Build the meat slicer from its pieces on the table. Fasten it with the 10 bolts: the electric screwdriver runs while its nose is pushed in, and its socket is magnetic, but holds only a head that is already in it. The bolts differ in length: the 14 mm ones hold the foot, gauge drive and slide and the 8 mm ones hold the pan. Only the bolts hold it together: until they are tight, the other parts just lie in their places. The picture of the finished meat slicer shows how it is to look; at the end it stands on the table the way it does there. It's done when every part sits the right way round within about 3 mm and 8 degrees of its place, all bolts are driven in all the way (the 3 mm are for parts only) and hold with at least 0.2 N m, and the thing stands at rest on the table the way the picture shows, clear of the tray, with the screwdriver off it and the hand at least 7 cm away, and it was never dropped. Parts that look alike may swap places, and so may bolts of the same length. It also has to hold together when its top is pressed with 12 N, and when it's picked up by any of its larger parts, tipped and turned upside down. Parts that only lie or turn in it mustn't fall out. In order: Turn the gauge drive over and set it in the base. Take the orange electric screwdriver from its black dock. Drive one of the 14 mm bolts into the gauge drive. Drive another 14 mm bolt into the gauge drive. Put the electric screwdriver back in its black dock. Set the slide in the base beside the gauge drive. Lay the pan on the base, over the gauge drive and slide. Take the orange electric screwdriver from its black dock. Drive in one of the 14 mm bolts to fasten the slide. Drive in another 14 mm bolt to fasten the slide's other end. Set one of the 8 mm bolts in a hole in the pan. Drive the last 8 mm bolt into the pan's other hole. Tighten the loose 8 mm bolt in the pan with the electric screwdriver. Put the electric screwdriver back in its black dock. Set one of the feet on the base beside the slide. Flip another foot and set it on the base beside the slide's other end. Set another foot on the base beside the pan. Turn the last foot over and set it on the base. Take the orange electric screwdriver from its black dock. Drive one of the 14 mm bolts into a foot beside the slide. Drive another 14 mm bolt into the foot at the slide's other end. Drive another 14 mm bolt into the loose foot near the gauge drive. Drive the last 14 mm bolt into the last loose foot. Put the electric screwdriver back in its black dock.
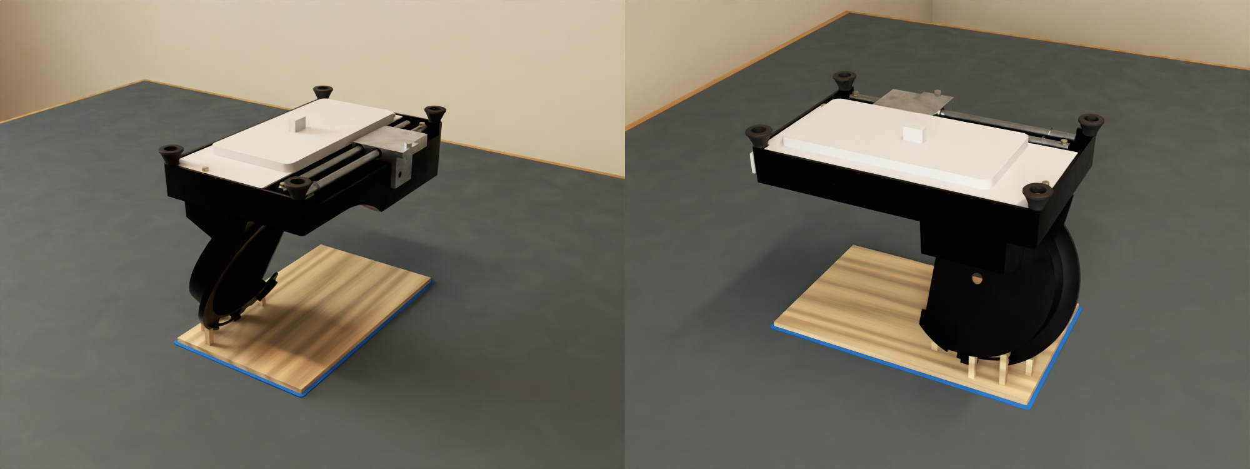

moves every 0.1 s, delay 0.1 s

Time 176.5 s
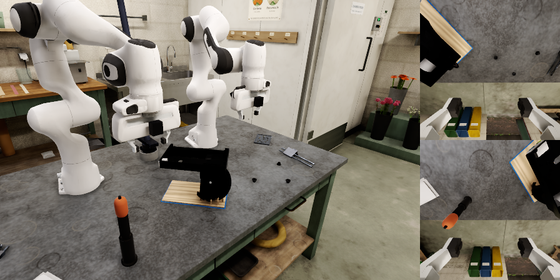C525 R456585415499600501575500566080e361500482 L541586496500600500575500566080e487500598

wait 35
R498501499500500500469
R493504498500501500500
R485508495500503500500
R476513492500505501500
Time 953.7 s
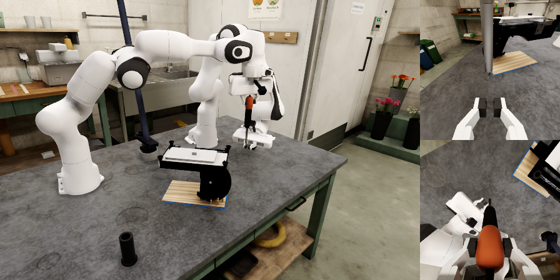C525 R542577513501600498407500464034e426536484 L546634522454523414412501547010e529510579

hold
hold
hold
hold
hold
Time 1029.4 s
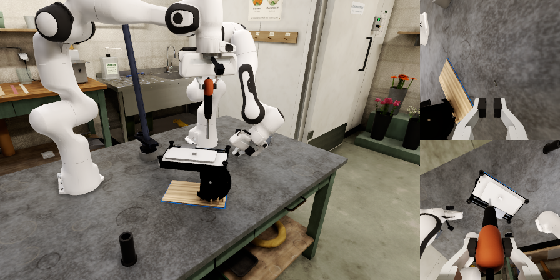C525 R498551465501600498407500463034e378502479 L531645521435576506571557541010e518508571

L494504499491525492500
L494504500491525493500
L494504500492525493500
L495504500492524494500
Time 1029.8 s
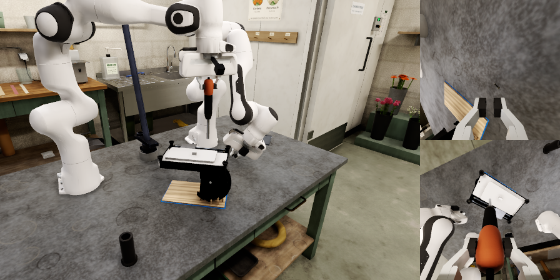C525 R498551465501600498407500463034e378502478 L529646521448583517585552504010e514507570

L494504499492524494500
L494504499491525495500
L494504498491525495500
L495505499492524495500
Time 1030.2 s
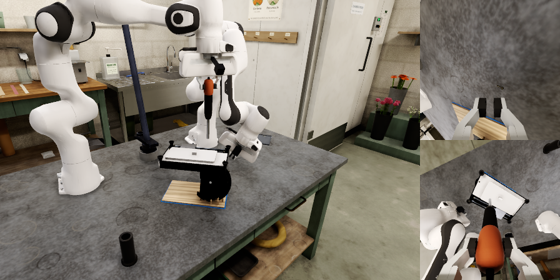C525 R498551465501600498407500463034e378502478 L526648521461589523583545465010e511507571

L496505499492524495500
L495505498492525496500
L495503498492526497500
L495503499492525497500
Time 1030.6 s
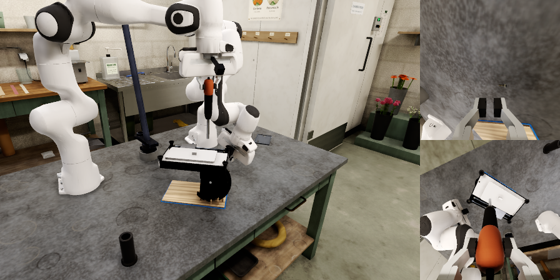C525 R498551465501600498407500463034e378502479 L524650520475594523565534432010e509506571

L495503498492525496500
L495504498492525497500
L495504498492526497500
L495504499493526497500
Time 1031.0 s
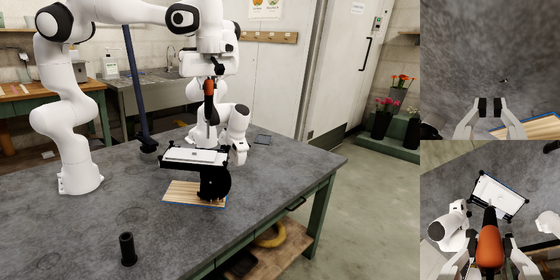C525 R498551465501600498407500463034e378502478 L522651519487597519535522409010e507506571

L494503498493526497500
L494503498493525498500
L495503498492525498500
L495504498492525498500
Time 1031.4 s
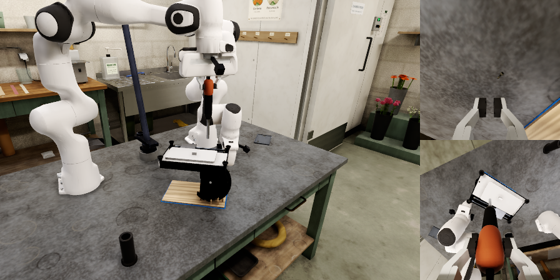C525 R498551465501600498407500463034e378502478 L519653519496599511498511401010e506506571

L495504499493524498500
L495504498494523498500
L496503499495518499500
L496502499496512500500
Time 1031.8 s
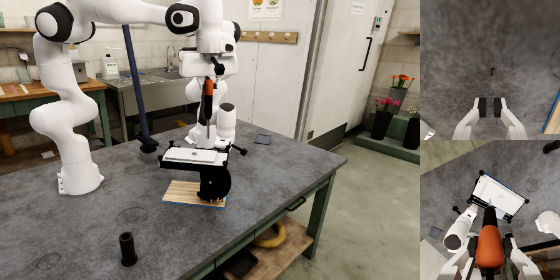C525 R498551465501600498407500463034e378502479 L517654518500600503465503406010e507506570

L498502499498507500500
hold
hold
hold
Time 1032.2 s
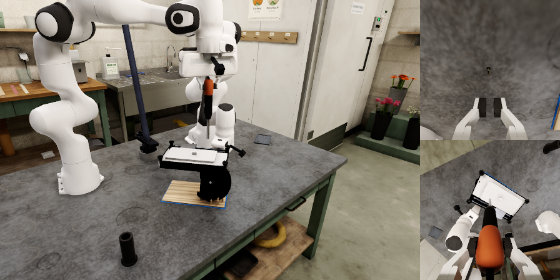C525 R498551465501600498407500463034e378502479 L517655518500600501460501408010e508507569

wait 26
L503503499
L506507499
L509513498500501500500
L511517498
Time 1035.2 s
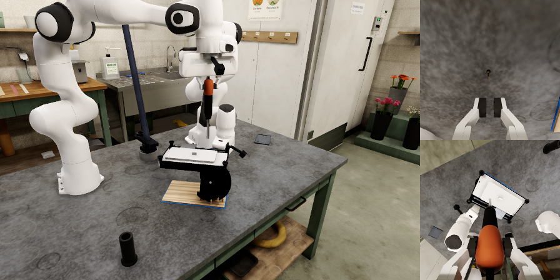C525 R498551465501600498407500463034e378502479 L518657518500600501460501409010e511509565

L508517498
L504514499
L501509500
L501506500
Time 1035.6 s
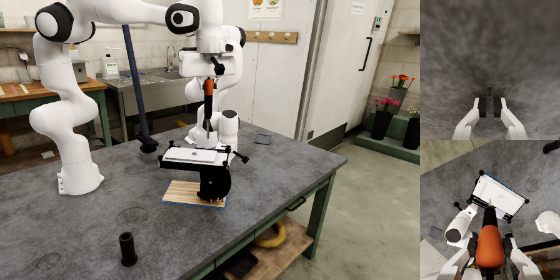C525 R498551465501600498407500463034e378502479 L521663517500600501459501409010e513513558

L501503499
L500502500
L500501501
L500502501
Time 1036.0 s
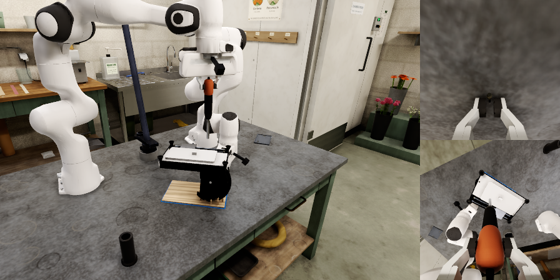C525 R498551465501600498407500463034e378502478 L521665517500600501459501409010e513514557

hold
hold
L500501499
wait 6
L501500500
hold
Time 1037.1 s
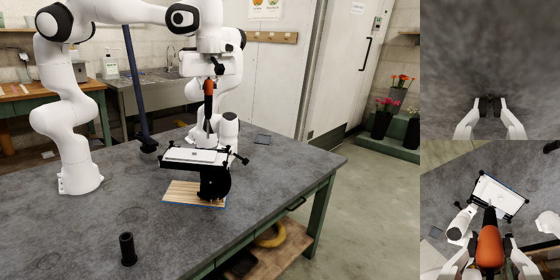C525 R498551465501600498407500463034e378502478 L521665517500600501459501409010e513514557

hold
hold
L500499500
hold
hold
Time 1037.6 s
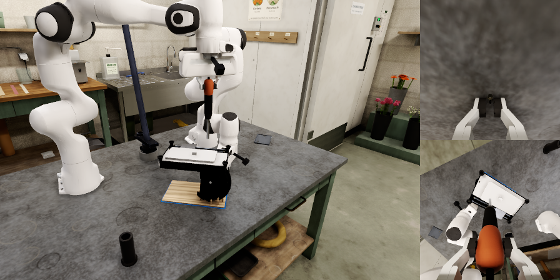C525 R498551465501600498407500463034e378502478 L521664517500600501459501409010e514514557

hold
hold
hold
L499500500
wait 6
L500500500500500500490
hold
hold
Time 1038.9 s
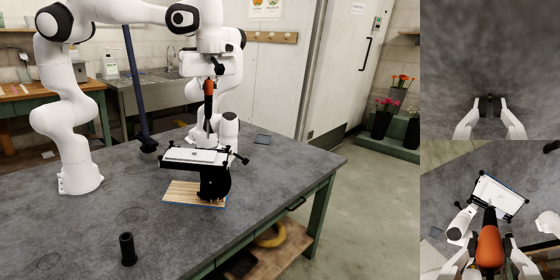C525 R498551465501600498407500463034e378502478 L521664517500600501459501409010e513514557

hold
hold
hold
hold
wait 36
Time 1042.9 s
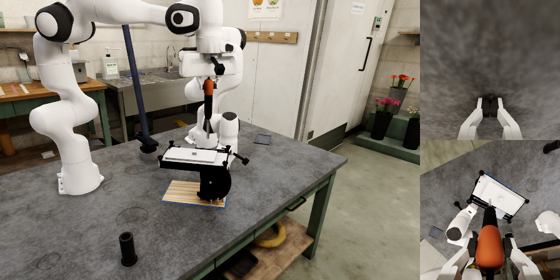C525 R498551465501600498407500463034e378502478 L521665517500600501459501409002e513514557

hold
L500499500
L500496500
L500493500
L501488501500498500500
L501484501501496500500
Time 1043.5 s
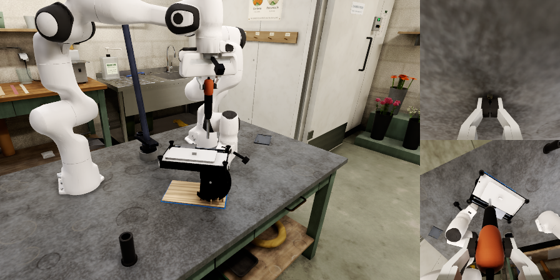C525 R498551465501600498407500463034e378502479 L521662517500600501460501408002e513512560

L502485501503490501500
L502488502505484501500
L503491503506479501500
L505493503507475501500
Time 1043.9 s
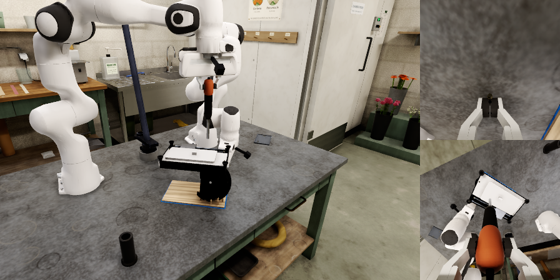C525 R498551465501600498407500463034e378502478 L522656518499600507481506402002e511508567

L506495503507474501500
L505495503507474501500
L505495504508474502500
L505495504508473502500
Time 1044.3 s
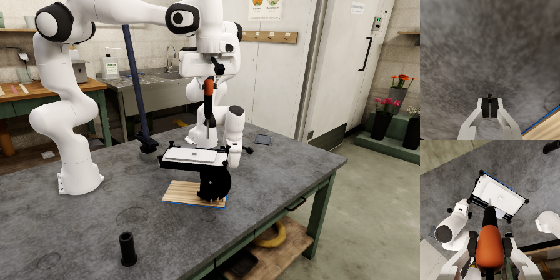C525 R498551465501600498407500463034e378502479 L525654519493598516520517404002e510507569

L506495503507474502500
L505495503507475502500
L506495503507475502500
L505495503508474503500
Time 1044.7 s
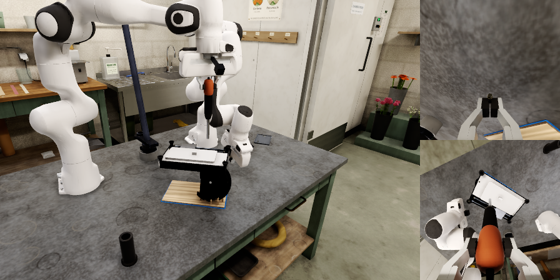C525 R498551465501600498407500463034e378502478 L527652520483596522554528421002e510507570

L505495503508474503500
L505494503508474503500
L506494503508474503500
L505494503508474504500
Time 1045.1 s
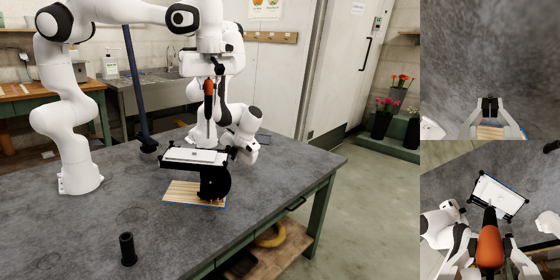C525 R498551465501600498407500463034e378502479 L530650521470592524579538452002e512507570

L505495503508475504500
L505495503508476505500
L505495503508475505500
L505495502508474505500
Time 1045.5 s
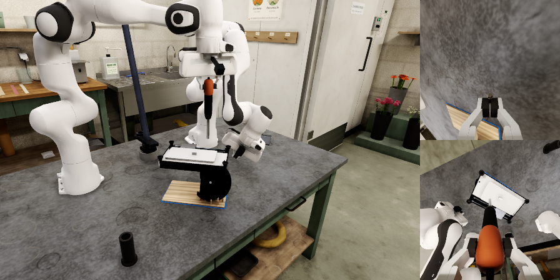C525 R498551465501600498407500463034e378502479 L532648523456587521588547489002e514507571

L505494502508475506500
L505494502508475507500
L505494503509475507500
L505494503509475507500
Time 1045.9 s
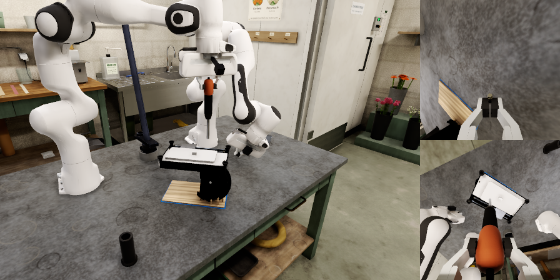C525 R498551465501600498407500463034e378502479 L534645524442581513580553529002e517508572

L505494503508475508500
L505494502507476508500
L506494503508476509500
L506494503508476509500
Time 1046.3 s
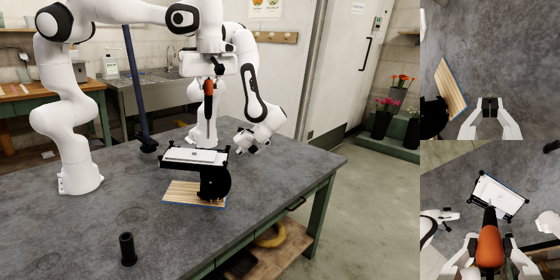C525 R498551465501600498407500463034e378502479 L537643525432573499557554561002e519508573

L506495503507476510500
L506494502507476511500
L506494501507476512500
L507494501507476512500
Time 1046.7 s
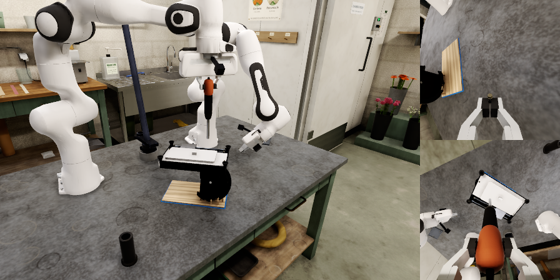C525 R498551465501600498407500463034e378502479 L539640525425563481523552583002e522508575

L507494502506477513500
L507494503505477513500
L506494503505478514500
L507494502504478514500
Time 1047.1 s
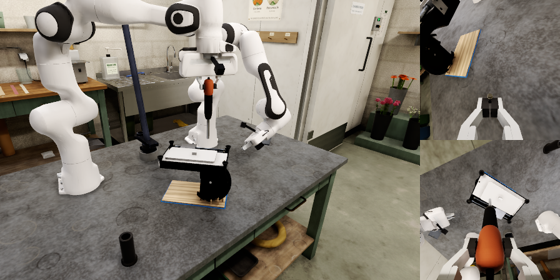C525 R498551465501600498407500463034e378502479 L542638526424552461484543589002e525509577

L507494502504478515500
L507493503503477516500
L508493503502478516500
L509494502501478517500
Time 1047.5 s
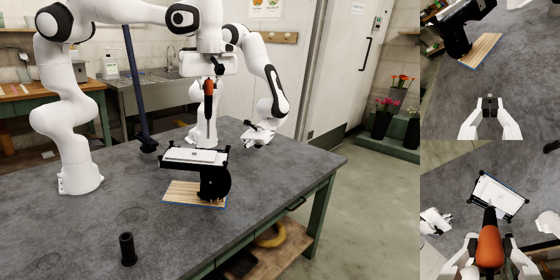C525 R498551465501600498407500463034e378502479 L545635527431538439447530579002e528509580

L508494501500480517500
L508493502500480517500
L508493503499481517500
L507493503498483516500
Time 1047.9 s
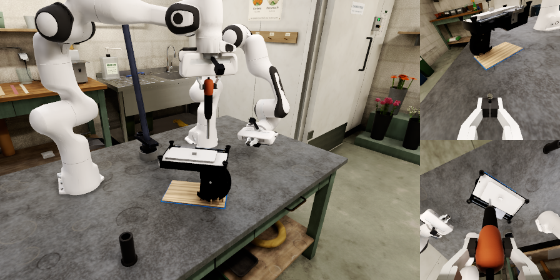C525 R498551465501600498407500463034e378502479 L548632528444523421420511560002e531510582

L505495503498487512500
L504496502499491507500
L503498501499496503500
hold
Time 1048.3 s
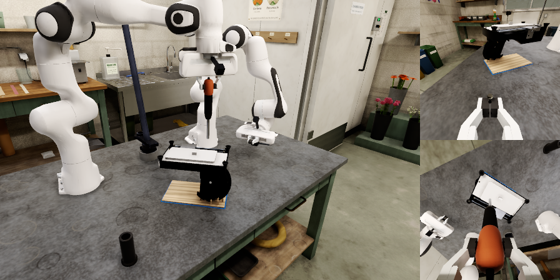C525 R498551465501600498407500463034e378502478 L550631529453516413412501547002e532511583

hold
hold
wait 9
R502499501 L499501499
R507499504 L497503496
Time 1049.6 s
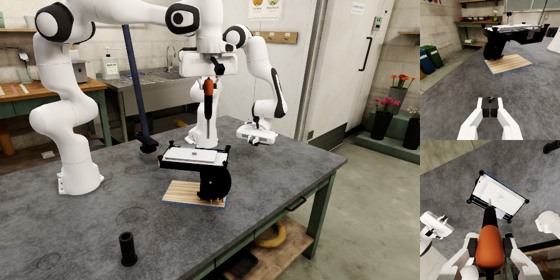C525 R498551465501600498407500463034e378502478 L550631529453516413412502548002e532511583

R514500508501500500500 L495505491
R522502513503500499500 L493506485
R530504518504500499500 L491505481e499502487
R535506525503500500500 L488503478
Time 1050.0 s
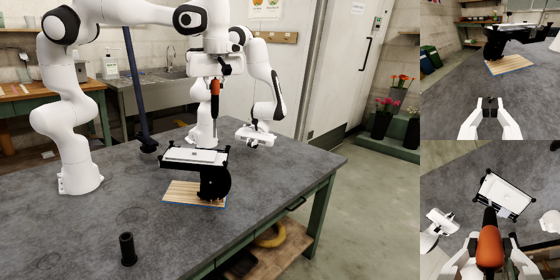C525 R507552470502600501407502464034e386505475 L547633523453515413412502548002e532512579

R537508529503500500500 L488502477
R536511532 L490501480
R533515532501501500500 L493500486
R531518535 L496499491
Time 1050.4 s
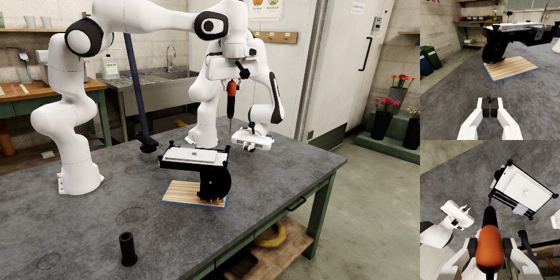C525 R523557482501600503407502464034e403513473 L542634515453516413412502548002e531512576

R529519536500500500500 L497499495
R526519537 L499500498
R522520537498499500500
R520521538
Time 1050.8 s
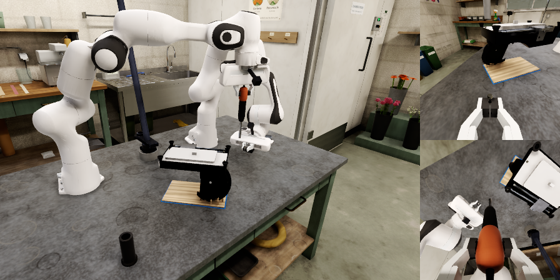C525 R534565496501600502407501464034e416524477 L542633514453516413412502548002e530512575

R517522538497499499500
R514521534497500499500
R510517530498499499500
R506511520498499500500
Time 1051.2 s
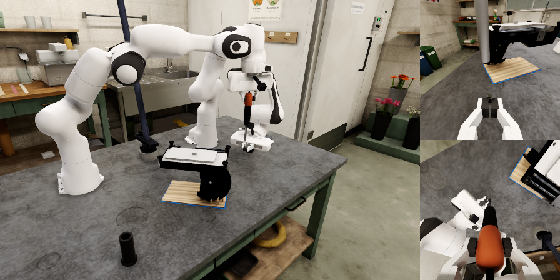C525 R541574510501600498407500464034e425534484 L542633514453516413412502548002e530512575

R503505512
R501501505
hold
hold
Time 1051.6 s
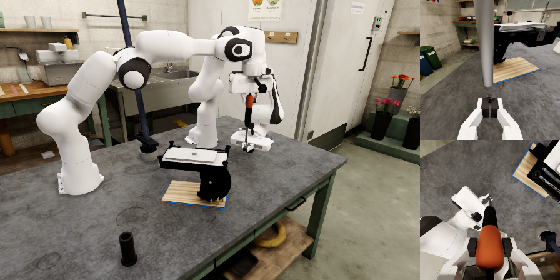C525 R542576514501600497407500463034e427536486 L542633514453516413412502548002e530512575

hold
R500499500
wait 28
R500500500
R500504500
R500508500
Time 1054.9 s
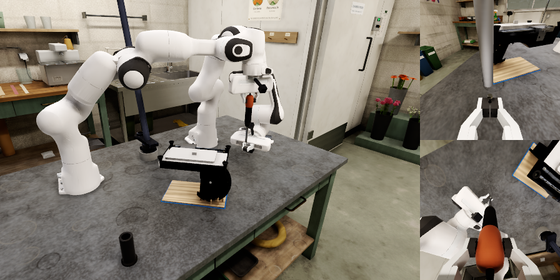C525 R542576514501600497407500463034e427536486 L542633514453516413412502548002e530512575

R499511499
R498511499
R499508500
R500504501 L500499500
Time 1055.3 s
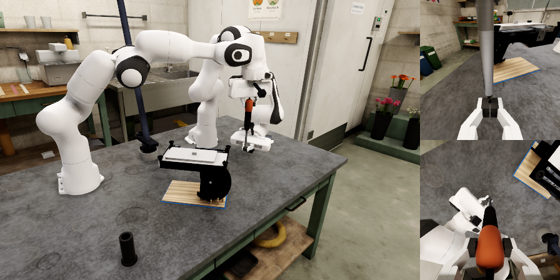C525 R542581513501600497407500463034e426535484 L542633514453516413412502548002e530512575

R500502500
R500502499
hold
R501501499
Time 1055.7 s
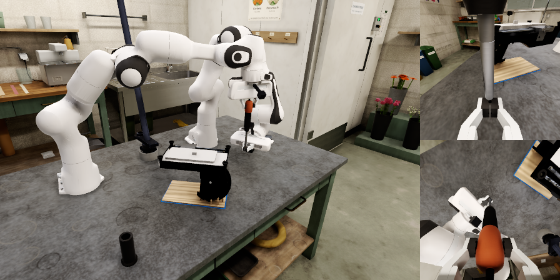C525 R542582513501600498407500463034e426535484 L542633514453516413412502548002e530512575

R501501500
R500501501
R498501501
R498501500
